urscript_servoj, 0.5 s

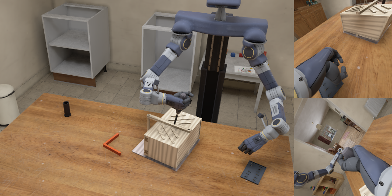R joints 33 53 -51 60 126 -90 16, 492 -63 388, -71 70 5, 69 71 -14, 0, tips 35 63 103, 20 37 68, 5 36 68, -9 33 64, -22 31 61. L joints 64 40 -69 68 80 -78 -46, 459 242 87, -30 -30 -91, -71 70 0, 4, tips 17 -33 106, 18 -61 108, 6 -43 74, -10 -41 66, -21 -39 59. Torso joints 652. Base. Camera 1864 80 1230, -81 -23 -53, -28 96 2
servoj([0.5769, 0.9312, -0.8860, 1.0474, 2.1949, -1.5659, 0.2832]) # right
rq_move(255) # right
set_thumb([0.035, 0.063, 0.103]) # right
set_index([0.020, 0.037, 0.068]) # right
set_middle([0.005, 0.036, 0.068]) # right
set_ring([-0.009, 0.033, 0.064]) # right
set_little([-0.022, 0.031, 0.061]) # right
servoj([1.1096, 0.6927, -1.1967, 1.1819, 1.3957, -1.3678, -0.8115]) # left
rq_move(245) # left
set_thumb([0.017, -0.033, 0.106]) # left
set_index([0.018, -0.061, 0.108]) # left
set_middle([0.006, -0.043, 0.074]) # left
set_ring([-0.010, -0.041, 0.066]) # left
set_little([-0.021, -0.039, 0.059]) # left
set_torso([0.652])
set_base([0.000, 0.000, 0.0000])

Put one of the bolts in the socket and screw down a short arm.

servoj([0.5994, 0.9035, -0.8795, 1.0118, 2.1953, -1.5793, 0.2907]) # right
set_thumb([0.034, 0.064, 0.102]) # right
set_index([0.021, 0.044, 0.059]) # right
set_middle([0.005, 0.044, 0.059]) # right
set_ring([-0.010, 0.043, 0.053]) # right
set_little([-0.023, 0.041, 0.047]) # right
set_base([0.000, 0.000, 0.0001])
